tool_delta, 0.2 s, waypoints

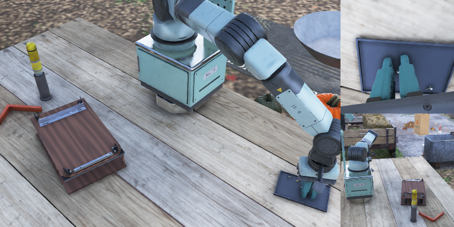R 387 854 631, -1 100 0, -98 -1 17, 13. Camera 871, -1 66 75, 100 1 0

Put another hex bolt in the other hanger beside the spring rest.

R500500502501500500487
